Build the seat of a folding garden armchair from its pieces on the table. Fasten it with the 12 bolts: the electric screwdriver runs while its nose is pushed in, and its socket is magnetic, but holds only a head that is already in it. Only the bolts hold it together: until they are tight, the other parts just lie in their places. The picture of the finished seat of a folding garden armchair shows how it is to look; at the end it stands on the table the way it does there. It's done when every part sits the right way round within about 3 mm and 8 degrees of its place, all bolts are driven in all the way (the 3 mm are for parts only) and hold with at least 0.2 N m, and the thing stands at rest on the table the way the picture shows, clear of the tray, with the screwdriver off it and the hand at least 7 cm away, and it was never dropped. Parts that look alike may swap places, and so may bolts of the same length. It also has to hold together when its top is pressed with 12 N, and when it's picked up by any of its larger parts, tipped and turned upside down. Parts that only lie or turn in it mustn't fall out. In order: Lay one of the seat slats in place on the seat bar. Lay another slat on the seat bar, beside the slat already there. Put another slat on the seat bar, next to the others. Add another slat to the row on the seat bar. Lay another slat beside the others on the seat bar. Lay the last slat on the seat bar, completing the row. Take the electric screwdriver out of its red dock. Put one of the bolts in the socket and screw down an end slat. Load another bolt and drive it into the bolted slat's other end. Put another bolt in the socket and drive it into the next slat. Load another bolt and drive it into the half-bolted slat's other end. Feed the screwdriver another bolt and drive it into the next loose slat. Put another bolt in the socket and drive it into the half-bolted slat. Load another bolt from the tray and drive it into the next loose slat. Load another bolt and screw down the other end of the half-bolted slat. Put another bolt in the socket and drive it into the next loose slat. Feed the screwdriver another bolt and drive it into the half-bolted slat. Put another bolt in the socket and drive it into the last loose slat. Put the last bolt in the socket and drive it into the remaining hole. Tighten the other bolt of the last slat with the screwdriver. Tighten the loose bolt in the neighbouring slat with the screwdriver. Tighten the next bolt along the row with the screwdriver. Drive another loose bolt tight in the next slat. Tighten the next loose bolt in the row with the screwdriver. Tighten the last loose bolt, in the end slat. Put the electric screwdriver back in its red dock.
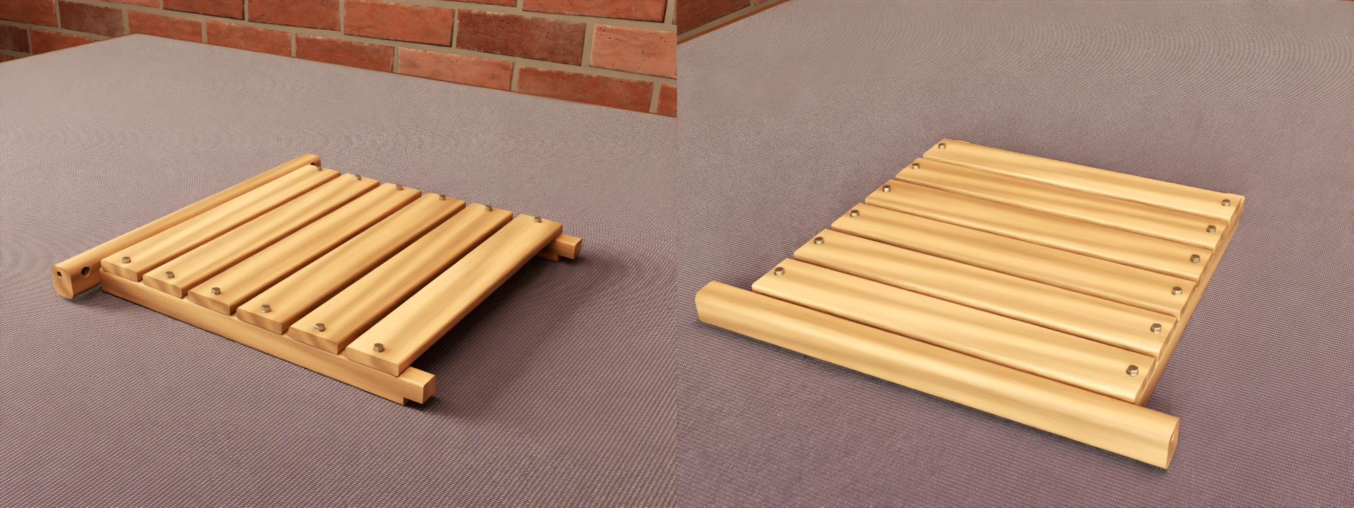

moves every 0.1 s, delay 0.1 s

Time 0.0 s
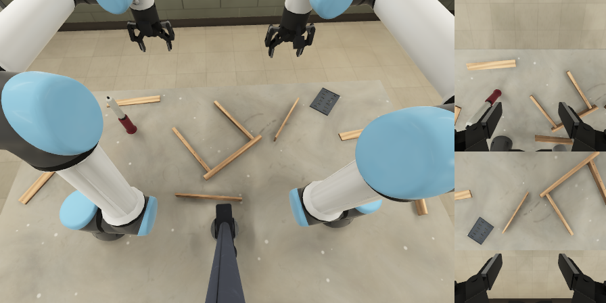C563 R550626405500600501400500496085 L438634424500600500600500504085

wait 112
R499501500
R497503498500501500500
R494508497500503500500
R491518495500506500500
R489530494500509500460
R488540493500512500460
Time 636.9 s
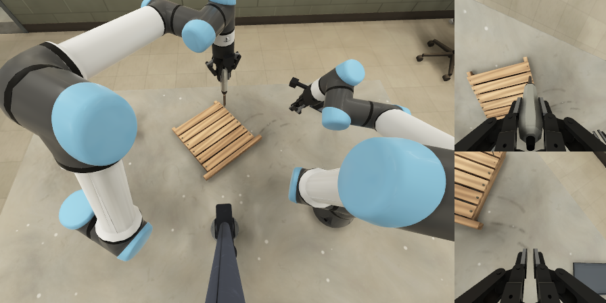C563 R573678392475592530556488582010 L498654410501600500591499541027

R547509518492503490500 L500501500
R548510518491503491500 L500501500
R547512518491503492500 L500501500
R547515517491502492500 L500501500
R546518516490502493500
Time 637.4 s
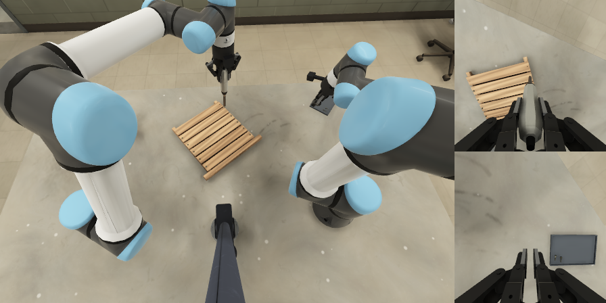C563 R598683401491598516559493580010 L498655410501600500591499541027

R542521515491502494500
R536523512493501496500
R526523509495500497500
R517521506
R508517503
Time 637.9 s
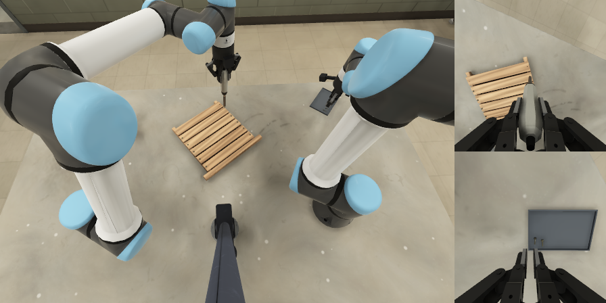C563 R619694407499600501561500580010 L498655410501600500591499541027

R503511501500501499500
R501506501
R500502500
hold
hold
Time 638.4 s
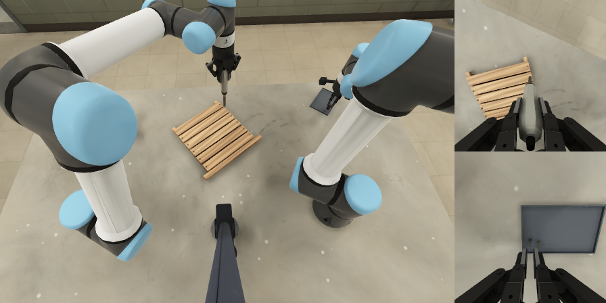C563 R621700408500600500561500579010 L498655410501600500591499541027

hold
hold
hold
hold
hold
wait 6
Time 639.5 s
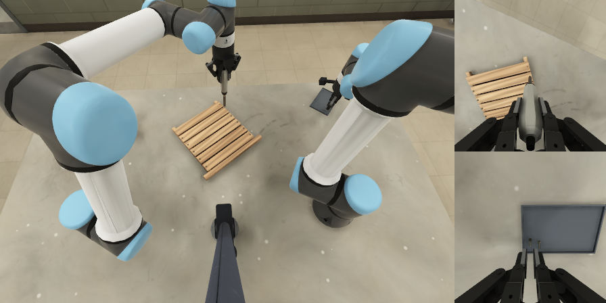C563 R621700408500600500561500579010 L498655410501600500591499541027

hold
hold
hold
hold
hold
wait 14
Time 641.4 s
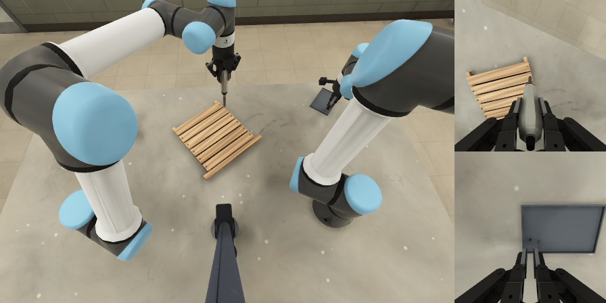C563 R621700408500600500561500579010 L498655410501600500591499541027

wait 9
R500502500 L500500500
R500504501 L501500499
R500506501 L501501499
R501506501 L501501498
R501506500 L501501498
